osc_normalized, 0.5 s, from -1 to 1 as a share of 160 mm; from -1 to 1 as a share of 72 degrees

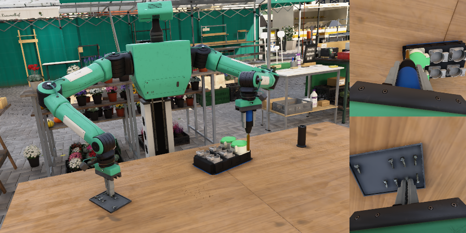R 575 -391 15, 0 0 -100, -87 -49 0, 3. L 547 265 180, -1 0 -100, -1 -100 0, 35. Base. Camera 1671 -445 600, -92 29 -27, 32 94 -7

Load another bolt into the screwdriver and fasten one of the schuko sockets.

[-0.002, -0.002, 0.001, 0.000, 0.000, 0.000, 1.00, -0.001, -0.004, 0.000, 0.000, 0.000, 0.000, 1.00, 0.000, 0.000, 0.000]
